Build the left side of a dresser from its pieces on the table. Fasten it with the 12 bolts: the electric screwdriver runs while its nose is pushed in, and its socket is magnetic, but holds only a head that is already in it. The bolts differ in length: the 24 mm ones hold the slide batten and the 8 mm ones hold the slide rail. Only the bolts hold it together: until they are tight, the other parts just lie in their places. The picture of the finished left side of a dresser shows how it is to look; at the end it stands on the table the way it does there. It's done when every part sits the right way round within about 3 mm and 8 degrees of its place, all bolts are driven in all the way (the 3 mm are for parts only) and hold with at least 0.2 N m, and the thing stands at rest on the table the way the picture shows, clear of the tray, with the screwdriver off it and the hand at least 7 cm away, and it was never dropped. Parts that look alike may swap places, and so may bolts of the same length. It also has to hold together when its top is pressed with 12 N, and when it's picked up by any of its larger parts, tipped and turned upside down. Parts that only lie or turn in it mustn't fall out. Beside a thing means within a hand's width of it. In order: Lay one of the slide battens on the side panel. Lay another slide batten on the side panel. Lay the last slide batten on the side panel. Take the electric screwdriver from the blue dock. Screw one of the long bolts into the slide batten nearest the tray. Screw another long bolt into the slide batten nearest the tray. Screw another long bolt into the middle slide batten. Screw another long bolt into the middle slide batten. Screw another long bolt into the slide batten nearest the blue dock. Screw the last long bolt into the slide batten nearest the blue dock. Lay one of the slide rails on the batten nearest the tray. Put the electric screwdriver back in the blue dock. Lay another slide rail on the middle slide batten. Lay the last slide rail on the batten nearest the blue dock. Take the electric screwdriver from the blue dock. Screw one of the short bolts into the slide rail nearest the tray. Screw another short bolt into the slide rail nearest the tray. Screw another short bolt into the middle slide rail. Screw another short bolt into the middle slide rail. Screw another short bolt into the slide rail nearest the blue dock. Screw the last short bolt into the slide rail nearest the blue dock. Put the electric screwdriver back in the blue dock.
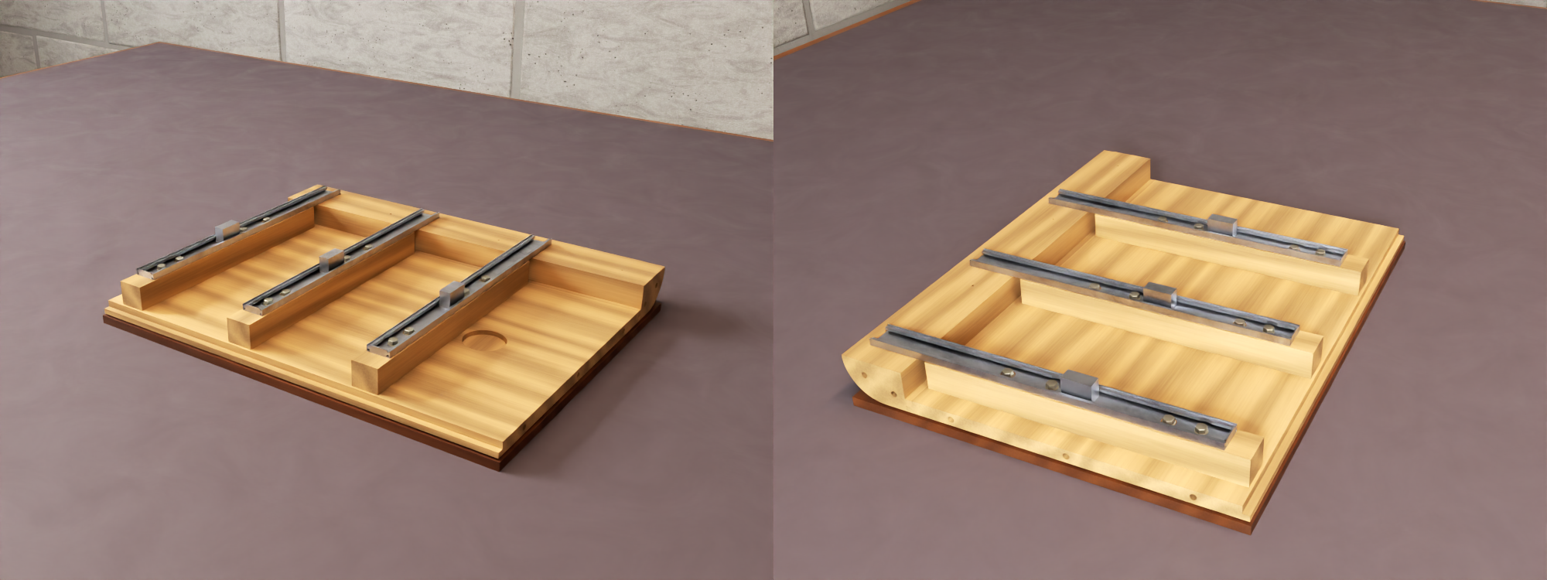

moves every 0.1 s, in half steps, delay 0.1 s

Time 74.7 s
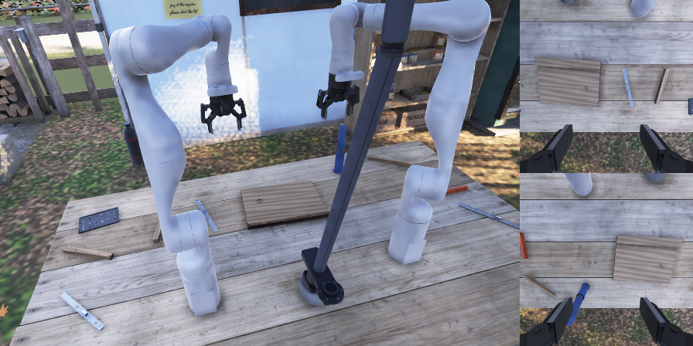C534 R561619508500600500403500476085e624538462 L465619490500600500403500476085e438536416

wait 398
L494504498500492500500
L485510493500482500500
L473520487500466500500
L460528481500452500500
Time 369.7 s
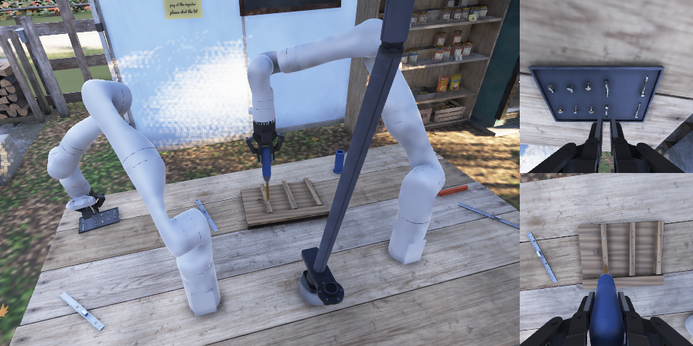C534 R497648490501600500599499512032e570547470 L324702490485592535408500460010e392574455

L500510500
L502508501
L502506501
L500504500
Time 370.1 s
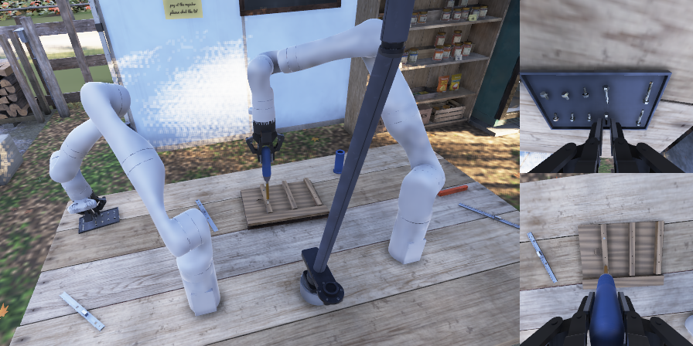C534 R497648490501600500599499512032e570547470 L324704490485592535408500460010e392575455

hold
hold
hold
hold
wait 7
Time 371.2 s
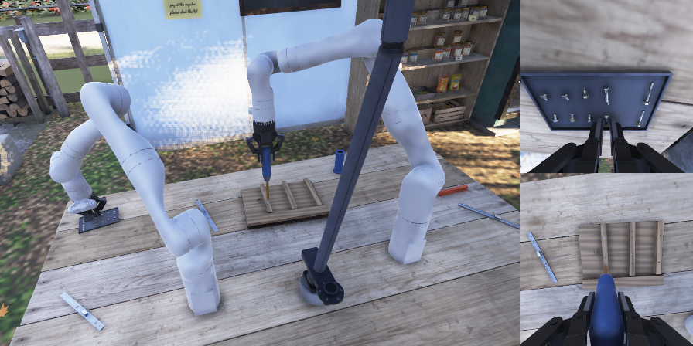C534 R497648490501600500599499512032e570547470 L324704490485592535408500460010e392575455

hold
hold
hold
hold
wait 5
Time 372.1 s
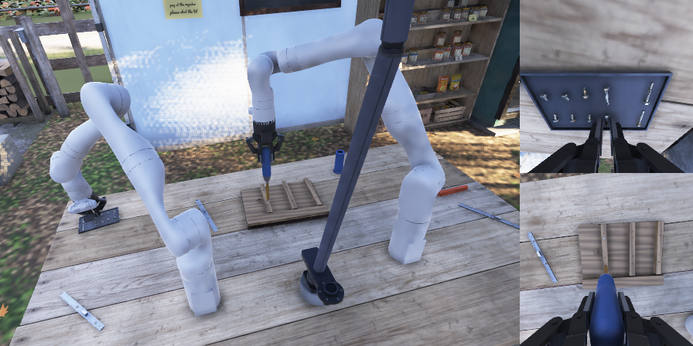C534 R497648490501600500599499512032e570547470 L324704490485592535408500460010e392575455

hold
hold
hold
hold
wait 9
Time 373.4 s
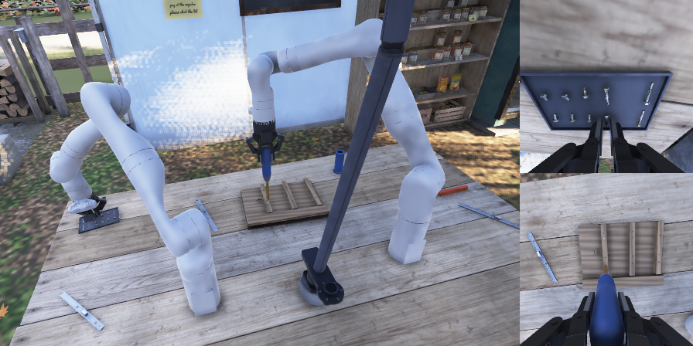C534 R497648490501600500599499512032e570547470 L324704490485592535408500460010e392575455

hold
hold
hold
hold
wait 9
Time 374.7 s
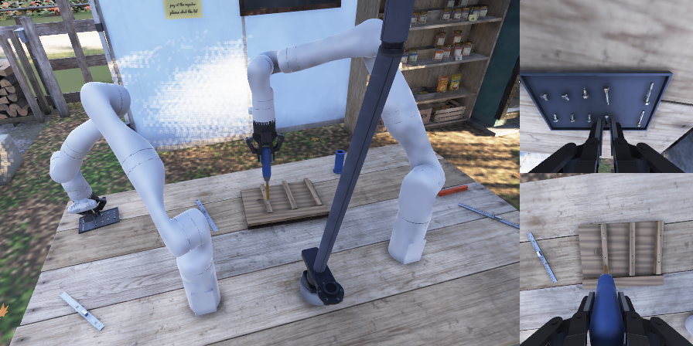C534 R497648490501600500599499512032e570547470 L324704490485592535408500460010e392575455

hold
hold
hold
hold
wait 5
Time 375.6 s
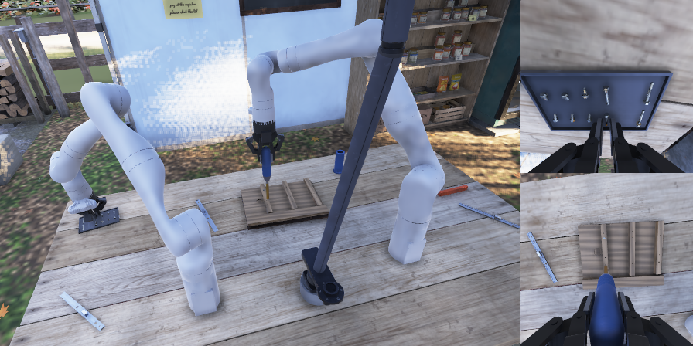C534 R497648490501600500599499512032e570547470 L324704490485592535408500460010e392575455

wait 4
L500504500500500500495
R500500500 L500504500500500500495
R500504500 L500504500498500499495
R500506500
